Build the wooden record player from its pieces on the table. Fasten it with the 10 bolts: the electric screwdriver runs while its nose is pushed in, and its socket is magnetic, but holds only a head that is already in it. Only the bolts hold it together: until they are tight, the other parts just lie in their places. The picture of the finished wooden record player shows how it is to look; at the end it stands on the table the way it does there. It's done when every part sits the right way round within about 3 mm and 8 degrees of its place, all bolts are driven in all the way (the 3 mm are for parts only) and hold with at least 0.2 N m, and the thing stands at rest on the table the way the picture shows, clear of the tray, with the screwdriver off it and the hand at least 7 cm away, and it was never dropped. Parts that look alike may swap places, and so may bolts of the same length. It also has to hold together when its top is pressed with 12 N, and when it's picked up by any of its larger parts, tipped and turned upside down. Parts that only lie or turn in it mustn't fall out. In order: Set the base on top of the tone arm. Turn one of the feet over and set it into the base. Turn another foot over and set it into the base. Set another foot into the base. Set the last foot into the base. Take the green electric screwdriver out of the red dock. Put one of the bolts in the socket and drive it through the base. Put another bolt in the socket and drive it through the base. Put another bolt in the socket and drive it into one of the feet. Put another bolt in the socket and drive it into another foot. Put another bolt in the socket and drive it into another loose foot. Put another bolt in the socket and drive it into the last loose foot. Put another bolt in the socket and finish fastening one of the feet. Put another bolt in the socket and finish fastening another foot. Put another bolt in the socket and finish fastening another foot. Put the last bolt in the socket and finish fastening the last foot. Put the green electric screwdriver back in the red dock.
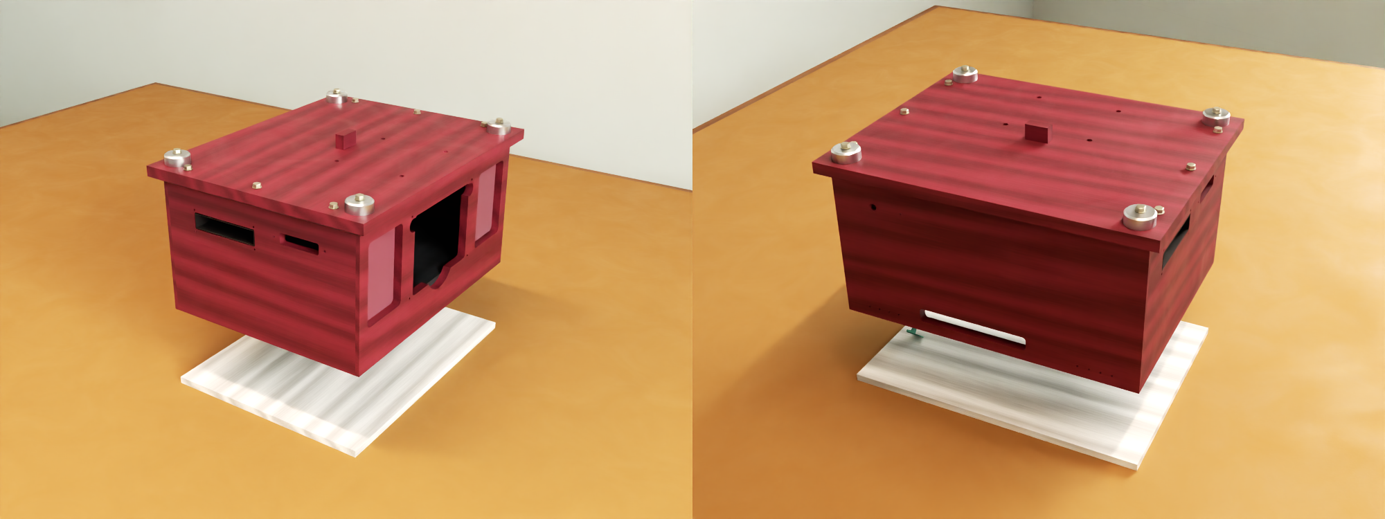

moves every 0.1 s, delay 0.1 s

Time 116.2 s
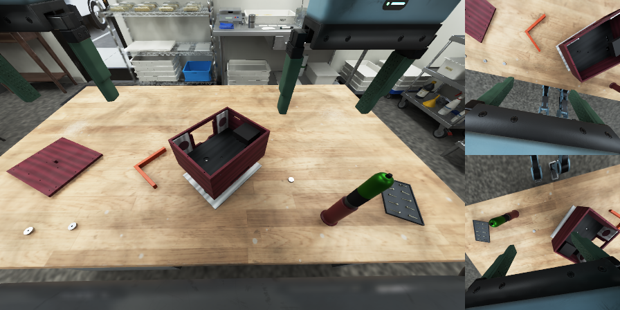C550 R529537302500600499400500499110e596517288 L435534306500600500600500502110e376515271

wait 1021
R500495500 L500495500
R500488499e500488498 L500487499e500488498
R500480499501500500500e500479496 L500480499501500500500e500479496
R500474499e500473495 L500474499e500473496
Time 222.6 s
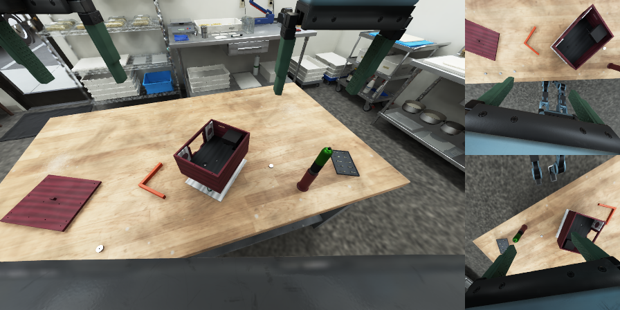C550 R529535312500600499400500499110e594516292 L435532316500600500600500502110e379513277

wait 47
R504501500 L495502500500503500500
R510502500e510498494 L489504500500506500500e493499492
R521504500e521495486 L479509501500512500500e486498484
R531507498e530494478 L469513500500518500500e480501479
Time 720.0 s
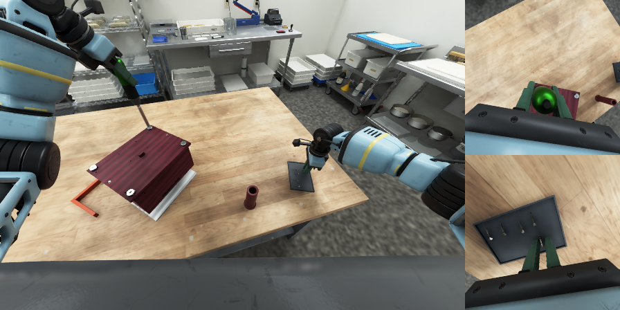C550 R578650352499600500523500597013e608572285 L418557370520590538587501451033e395561295

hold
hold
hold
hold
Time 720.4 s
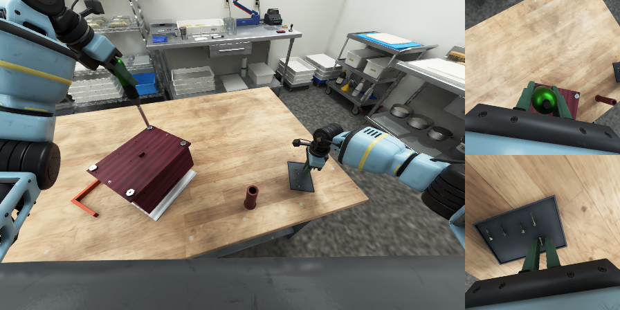C550 R578650352499600500523500597013e608572285 L418557370520590538587501451033e395561295

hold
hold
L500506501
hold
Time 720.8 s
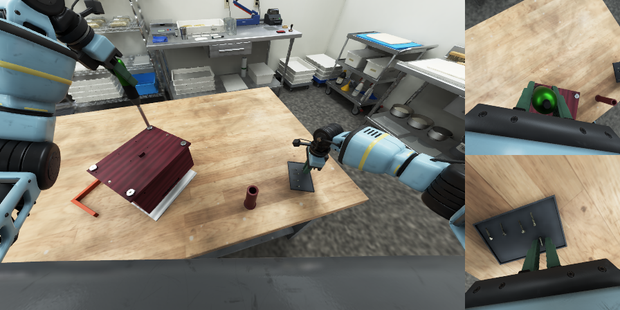C550 R578650352499600500523500597013e608572285 L418557370520590538587501451033e395561295

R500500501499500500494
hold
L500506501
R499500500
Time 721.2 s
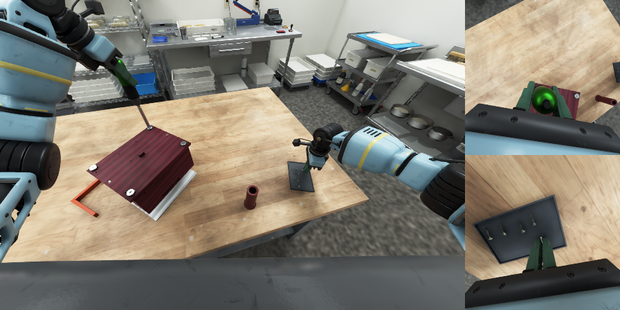C550 R578650352499600499523501597004e608572285 L418558370520590538587501451033e395561295

R498499500
R497499500
R497500501
R497501501 L500506501
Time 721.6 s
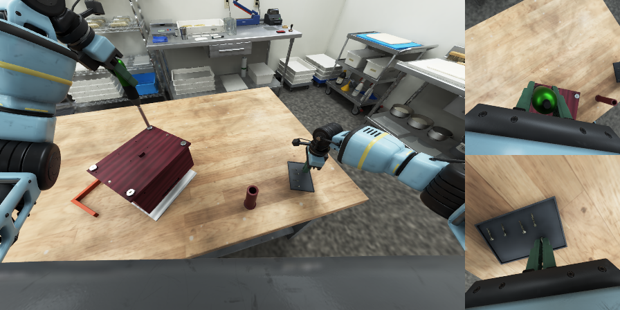C550 R577649352499600499523501597004e608572285 L418558370520590538587501451033e395561295

hold
hold
R499501501
R500502501
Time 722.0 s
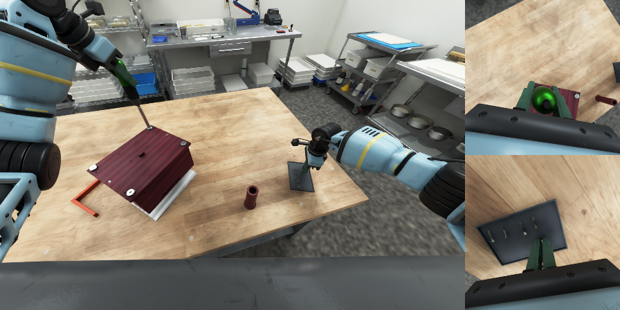C550 R576649352499600499523501597004e608572285 L418558370520590538587501451033e395561295

L500506501
R500500500
R500500500500500500495
hold
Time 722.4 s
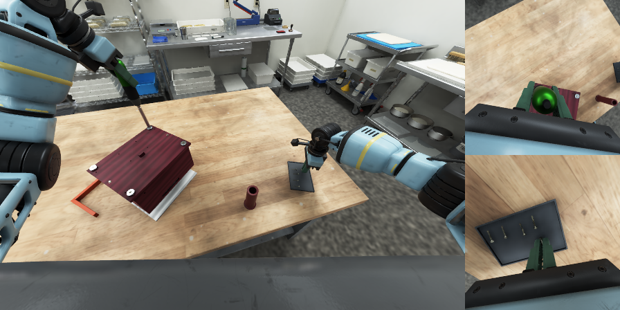C550 R576650352499600499523501597004e607572286 L418558370520590538587501451033e395562295

hold
hold
hold
L500506501
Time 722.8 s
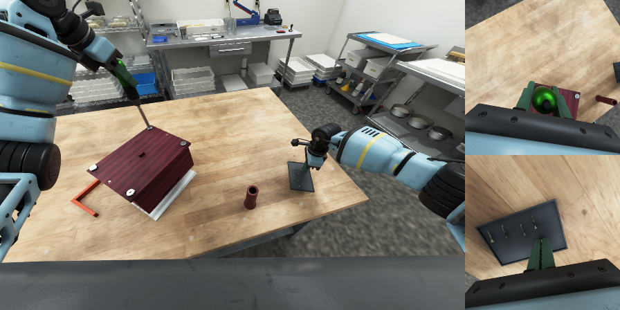C550 R576650352499600499523501597002e607572285 L418558370520590538587501451033e395562294

hold
hold
hold
hold
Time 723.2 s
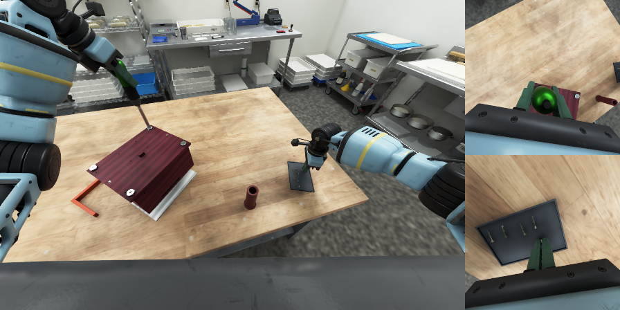C550 R576650352499600499523501597002e608572285 L418558370520590538587501451033e395562294

hold
hold
hold
L500506501
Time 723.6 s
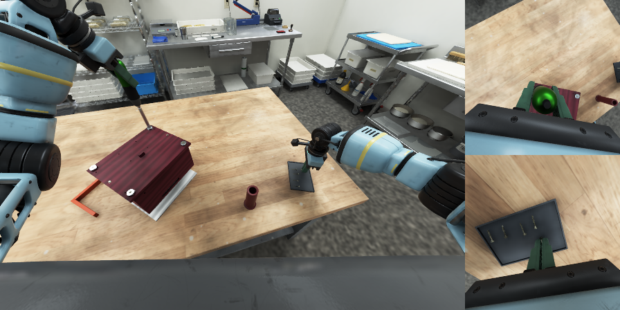C550 R576650352499600499523501597002e608572285 L418558370520590538587501452033e395562294

L501506501
hold
hold
hold
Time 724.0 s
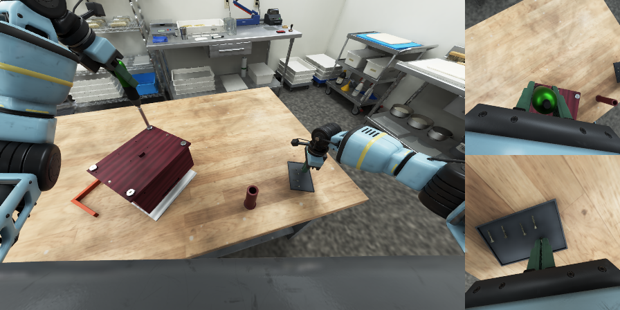C550 R576650352499600499523501597002e607572285 L418558370520590538587501451033e395562294

hold
hold
hold
hold
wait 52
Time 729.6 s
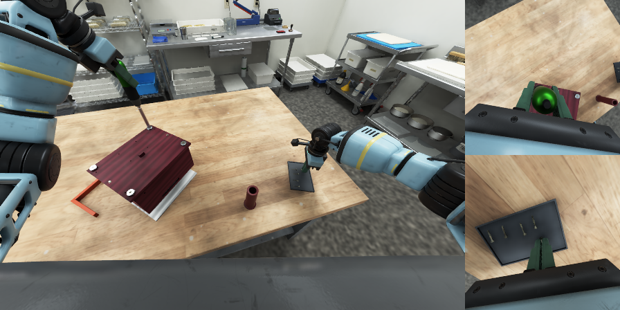C550 R576650352499600499523501597002e607572285 L418558370520590538587501451033e395562294

hold
hold
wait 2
R499498500 L500503501
R497493500 L500498501
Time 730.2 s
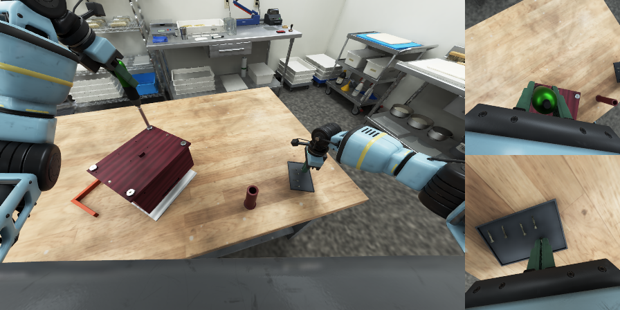C550 R576650352499600499523501597002e607572285 L418558370520590538587501451033e395562294

R494484499500499500500 L500491501499500499500e496490500
R491474497 L500484500e493483499
R485466495500499500500 L505477496501500498500e492480498
R476460493500496500500 L516481489e493486497
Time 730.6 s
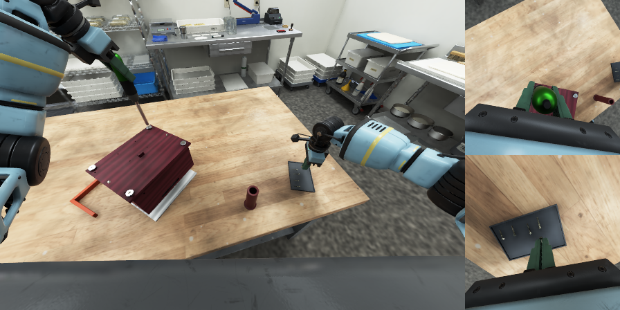C551 R573640350500600500522501598002e610569285 L418553370521590537587500451033e394557294

R468462491499493504500 L525489485e493491497
R462467490498493511500 L530493485e494492498
R459470489497494517500 L532495484e495491498
R456471489497494521500 L533494481e495489497
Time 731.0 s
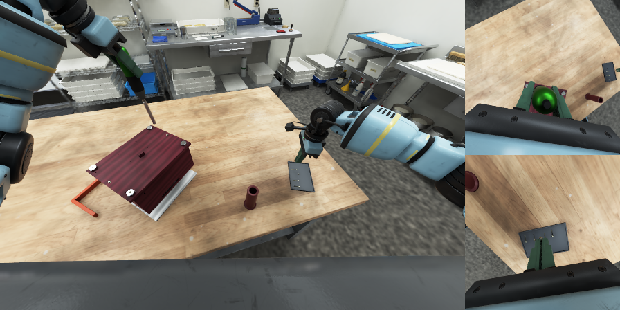C551 R558625347489599498513504599002e610564286 L429549364521590538588499452033e391552293

R453471489497494523500 L532493480e495486498
R452474488497494523500 L532495482e497485499
R451476488498495523500 L532496484e500484500
R451477489499495523500 L532493484e501480500
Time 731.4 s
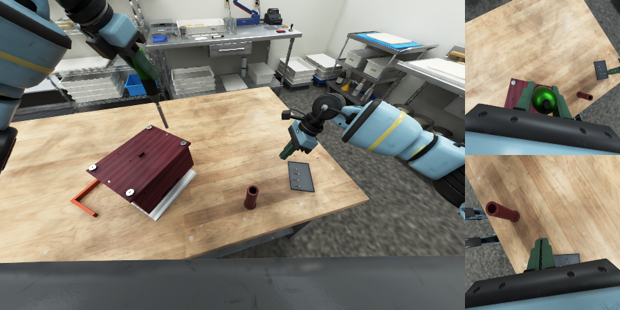C551 R538612342458590492501510600002e610565286 L443547356521590538588499452033e389547293

R452482487499495522500 L531496483e503483501
R451480487499496522500 L531496482e505484502
R450479488500496523500 L532495482e508484503
R448481488500496524500 L532494482
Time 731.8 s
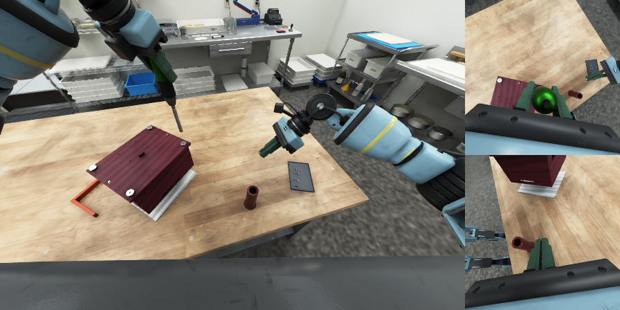C551 R516603336431572487491510599002e607570287 L457545349521590538588499452033e391539293

R447481488501496525500 L533493483
R448484488501496527500 L534494483e518490508
R452486488500497528500 L533495483e515483504
R458489489499499528500 L530497483
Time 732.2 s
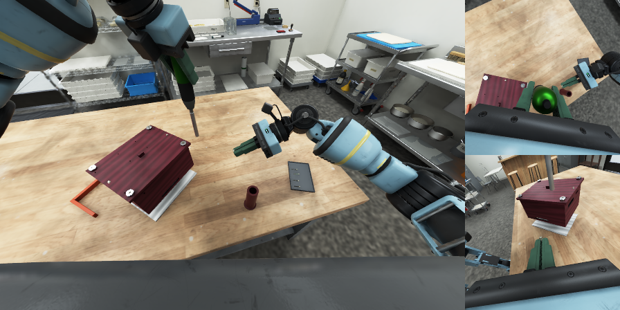C551 R494595331410541482482504598002e599581287 L472543341521590537587499452033e397534296

R467491493499500524500 L526497485e514489503
R478499495497500517500 L521505488
R487496498498500511500 L516502491
L510502494
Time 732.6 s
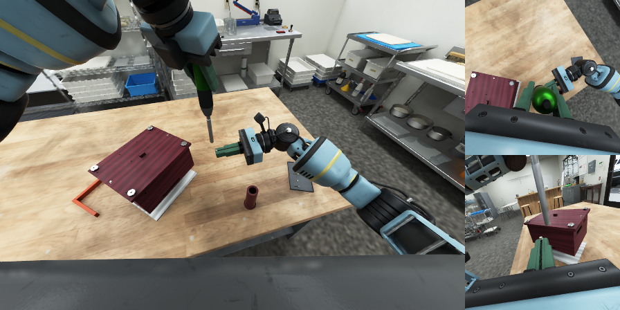C550 R481593329402511481481500598002e588595284 L482544336522590538587499452033e404531298

L505500497
L502499499
R500501500500500500500
hold
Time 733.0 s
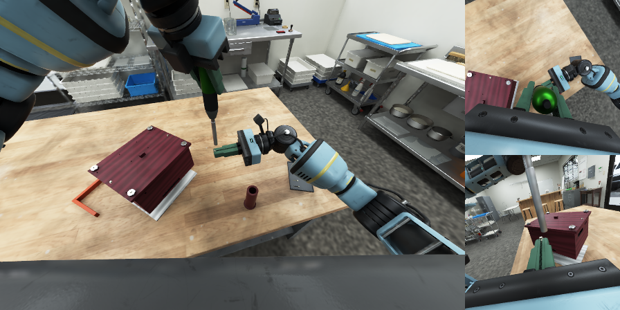C551 R481593329402508481481500598002e586597283 L484545335522590538587499451033e406531299

hold
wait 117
L499501498
L498503496
L498504495
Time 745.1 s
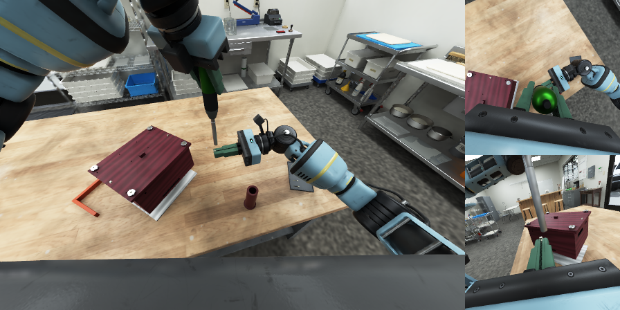C551 R481593329402508481481500598002e586597283 L484545335522590538587499451033e405531299

L498504494
L498505494
L498505496
L499504499
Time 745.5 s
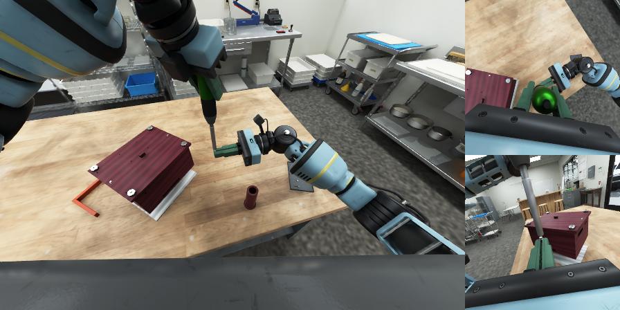C551 R481593329402508481481500598002e586597283 L483547332522590538587499452033e404533299

L499502501
hold
L499500499
R500499499 L499500498
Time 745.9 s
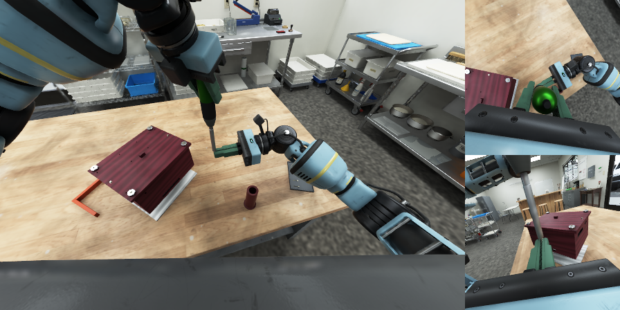C551 R481593329402508481481500598002e586597283 L483549332522590537587499451033e403534299

L500500497
L501500498500496501500
L502500500500491501500
L501500501499486500500
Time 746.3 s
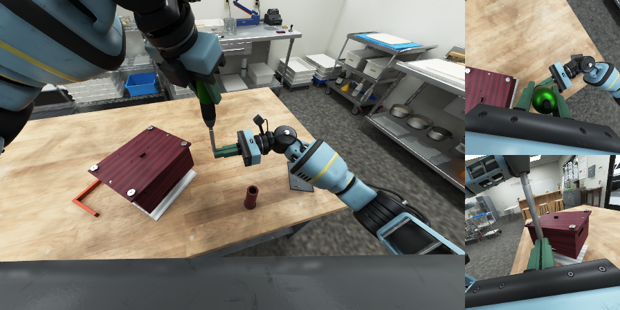C551 R481593329402508481481500598002e586597283 L483549332521590539589500454033e403533299

L499500502499483500500
L498500502500481500500
L497499501500481500500
L497499500500481500500
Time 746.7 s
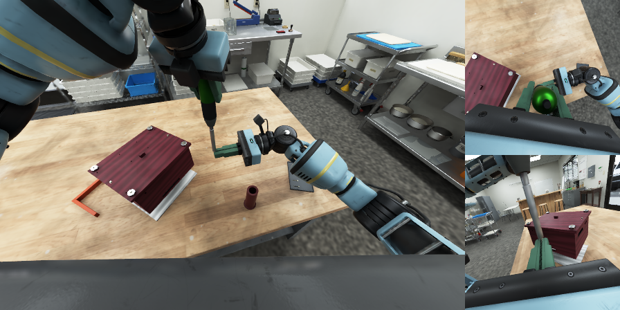C551 R481593329402508481481500598002e586597283 L482549332510590542597500476033e407531300

L496500499500481500500
L497500499501481500500
L498500499500481500500
L499499499500481500500
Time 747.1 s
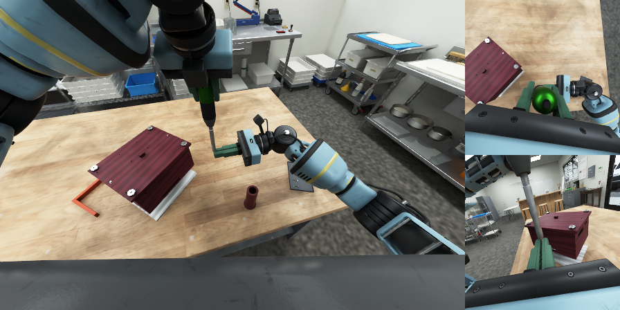C551 R481593329402508481481500598002e586597283 L481549332498590543600499505033e411529300

L500499499500481501500
L499499499500480500500
L498500500500481500500
L498501500500481500500
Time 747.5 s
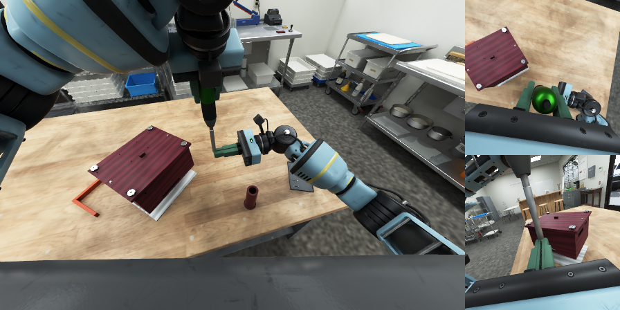C551 R481593329402508481481500598001e586597283 L481549332485590541594500534033e417527301

L498500499500481500500
R500499500 L498500498501481500500
L498501498501481500500
L499501499500487500500
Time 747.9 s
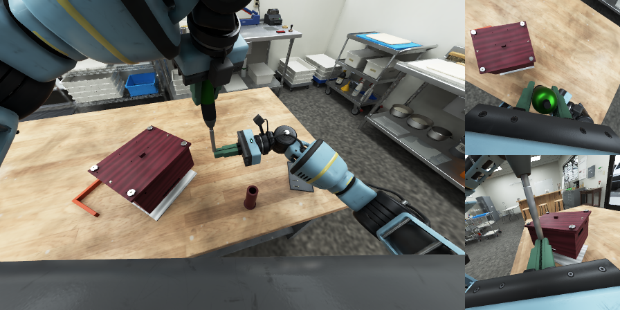C551 R481593329402508481481500598002e586597283 L480549332474590535580500559033e420521300

hold
hold
hold
Le499496498
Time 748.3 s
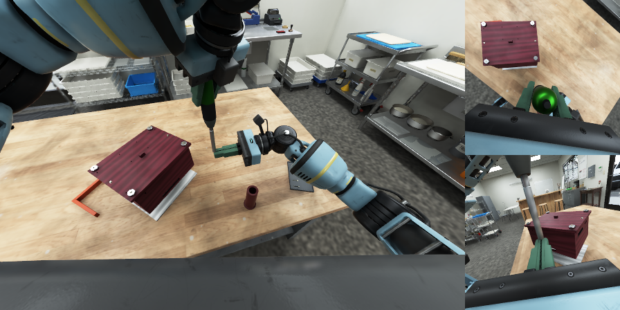C551 R481593329402509481481500598001e586597283 L479549332470590532573500568033e422518299

hold
hold
hold
hold
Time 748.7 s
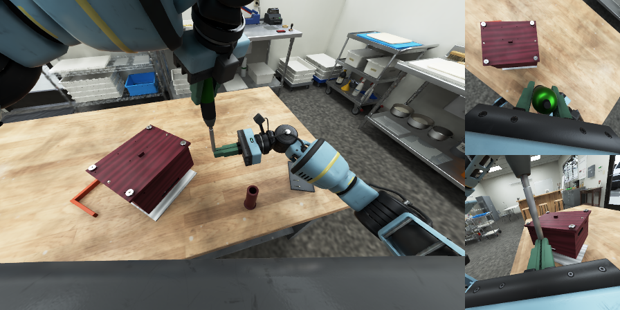C551 R481592328402509481481500598001e587597283 L479548331471590532573500568033e422516298

hold
hold
hold
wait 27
R500500500500500500514
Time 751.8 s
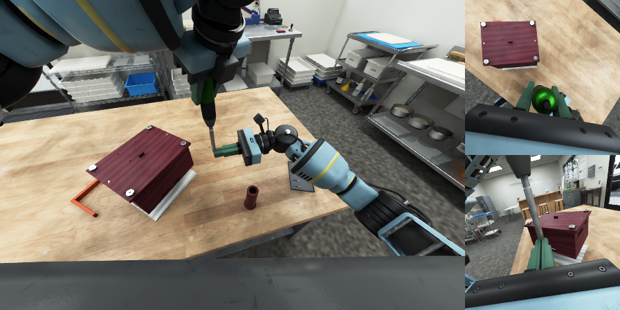C551 R481592328402509481481500598001e587597283 L479548331471590532573500568033e422516298

R500500500500500501512
R499500500 L500501499e498495498
L500500498
L500498499e499490496
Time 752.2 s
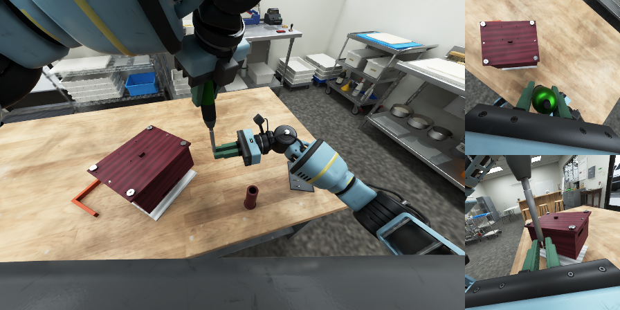C551 R480593329402508481481500598013e586598283 L479550331471590532573500568033e421517299

R504505501499500496500e506498504 L500498499
R510502503499501491500 L500492499e500488495
R518505503496502484500e521480509 L498495499e498488494
R525504504493503478500 L496493499e495487493
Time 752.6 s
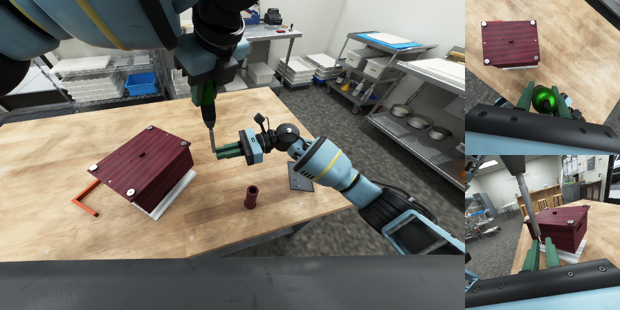C551 R483594330403516482482503598013e588595284 L479548331471590532573500568033e421514297

R526511502486506477500 L491500499500502500500e490494495
R523503504482509481500 L487496500501505500500e484491493
R520507501478511482500 L478500499500510500500e472491489
R521507501478513483500 L468499499500514500500e461488482
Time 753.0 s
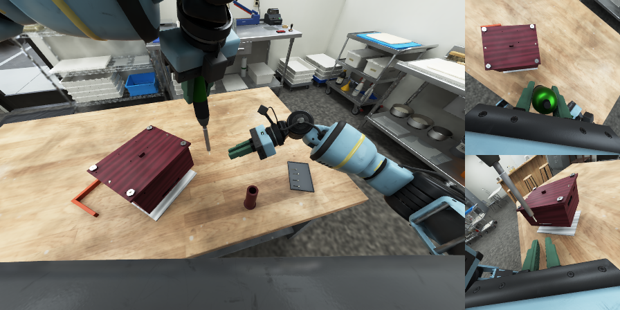C551 R494597331410542484497529596013e598583287 L475548331472590534577499564033e417509294

R521508500478514483500 L459499498499517500500e450495479
R521506500479515483500 L454498497500520500500
R522507501480516484500 L451500497500521500500
R524510500481517484500 L450502497499521500500
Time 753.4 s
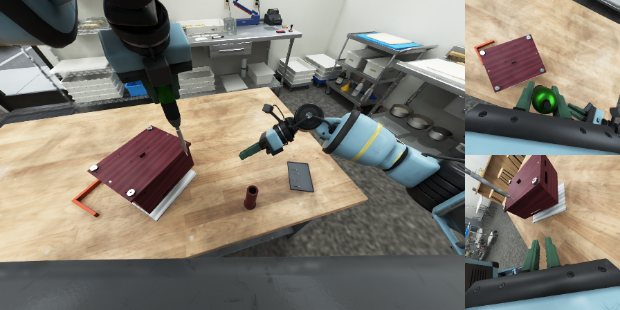C550 R503600331420558487527555579013e604573288 L456548330483590540591499541033e396508286

R525509502481518484500 L452500497500521500500e449520468
R525508503482519483500 L453500496500520501500
R525509502483520484500 L453501495500520501500
R526508501485521485500 L451500495500521500500
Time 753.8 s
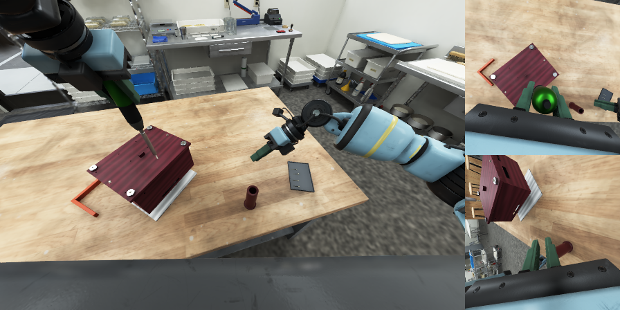C551 R514603332433573489560563550013e608565287 L435548328496590543599500511033e373517273

R526511500486522485500 L451501494500521500500
R526511501486523484500 L451500494500521500500
R524511500487524484500 L452500495500521500500e478519462
R524511500489524485500 L453499496500521501500
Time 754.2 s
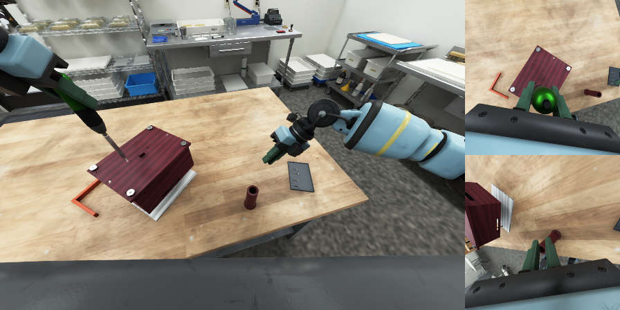C550 R525608332448585492584553512013e612560286 L414549326510590542598499479033e358528256

R524512501490525486500 L455499497500520501500
R524513501491526486500 L459499497500518500500
R523512500492526485500 L469501497500511500500
R523513500493526485500 L480502497
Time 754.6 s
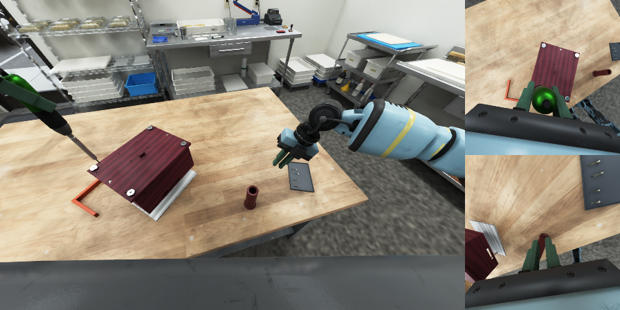C551 R535614333465594496590533472013e613556285 L395549325521590538588499453033e353535244

R523514500495526486500 L490502498500501501500
R522514501497527487500e500495501
R521514501498528487500
R520515501499528487500
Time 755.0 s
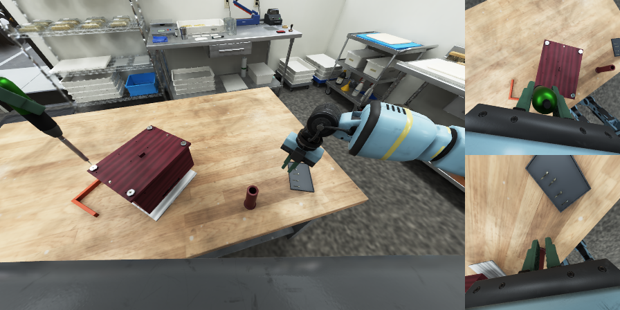C551 R545620333484599499576512436013e613554285 L391550324521590538587500451033e352536241

R519515501499528489500
R518516501499528491500
R517517500499529494500
R514518499499530498500e503505497
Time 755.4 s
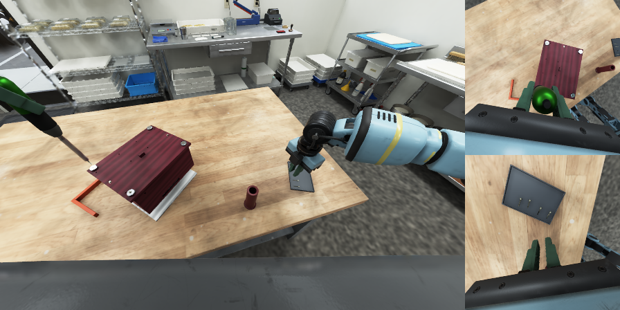C551 R553626333500600501543501410013e613555286 L391550324521590538587500451033e352536241

R513519499500531500500
R512520500500530500500
R511526500500523500500
R511532500500515500500
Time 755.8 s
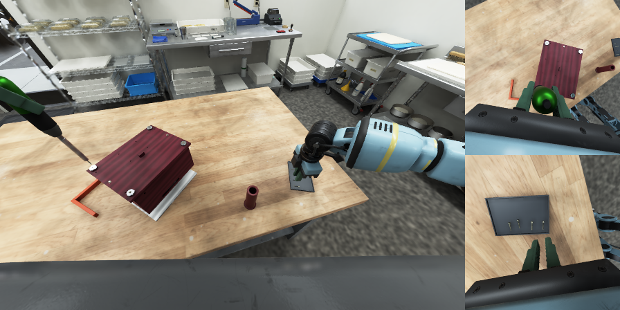C550 R559635333501600500500500400013e614558284 L392549324521590538587500451033e352536241

R509528499500509500500
R506518499500505500500
R503509500
R501503500500501500500
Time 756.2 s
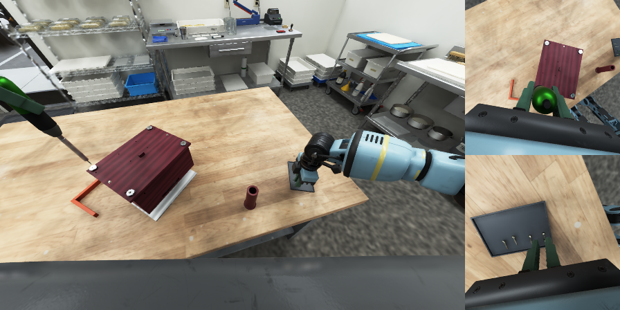C551 R562645333501600500488500401013e614563283 L392550324521590538587500451033e352536241

hold
hold
hold
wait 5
Le500505503
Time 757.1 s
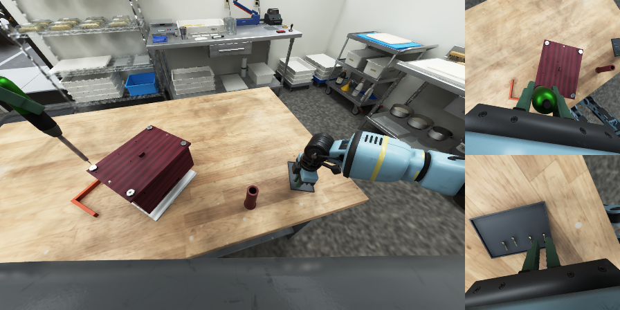C551 R562646333501600500487500401013e614564283 L392550324521590538587500451033e352536241

Re500497501
Le500509505
R500498501501500500500e499497500
Le501512507
